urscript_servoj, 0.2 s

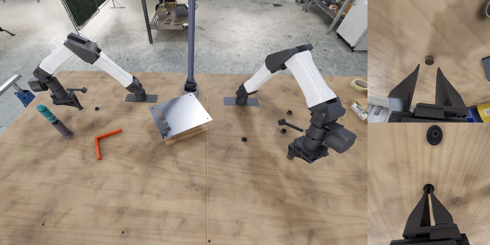R joints -74 33 85 62 88 -1, 164 -646 20, 3 2 -100, 96 29 3, 7. L joints -26 25 90 53 90 0, 408 473 45, 19 9 -98, -45 89 0, 42. Camera 806 51 719, -62 -8 -78, -8 100 -4
servoj([-1.2934, 0.5758, 1.4872, 1.0883, 1.5377, -0.0160]) # right
rq_move(230) # right
servoj([-0.4614, 0.4446, 1.5669, 0.9187, 1.5697, 0.0041]) # left
rq_move(113) # left

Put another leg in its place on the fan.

rq_move(246) # right
servoj([-0.4619, 0.4581, 1.5907, 0.8822, 1.5697, 0.0041]) # left
